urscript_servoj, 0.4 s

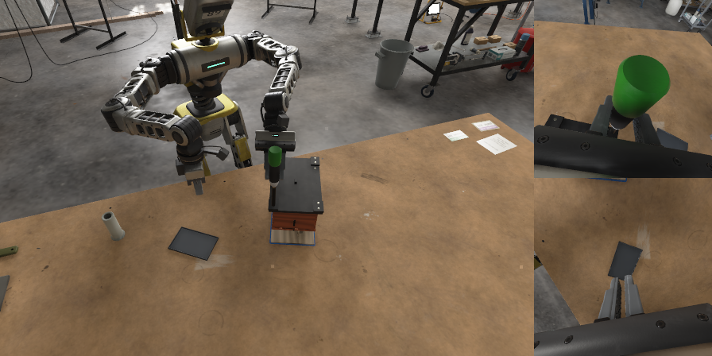R joints 95 42 -81 67 -91 102 -45, 548 -304 272, 0 0 -100, 94 -34 0, 8. L joints 102 -6 -101 43 -87 39 19, 678 -128 334, 64 -47 -61, -59 -81 1, 29. Torso joints 403. Base. Camera 1192 -506 960, -58 40 -71, 57 82 0
servoj([1.6545, 0.7290, -1.4211, 1.1622, -1.5909, 1.7848, -0.7827]) # right
rq_move(237) # right
servoj([1.7818, -0.1073, -1.7709, 0.7492, -1.5218, 0.6835, 0.3321]) # left
rq_move(188) # left
set_torso([0.403])
set_base([0.000, 0.000, 0.0000])

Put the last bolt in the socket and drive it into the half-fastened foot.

servoj([1.6547, 0.7262, -1.4215, 1.1565, -1.5912, 1.7850, -0.7857]) # right
rq_move(235) # right
servoj([1.7763, -0.1123, -1.7775, 0.7448, -1.5290, 0.6779, 0.3332]) # left
rq_move(255) # left
set_base([0.000, 0.000, -0.0004])
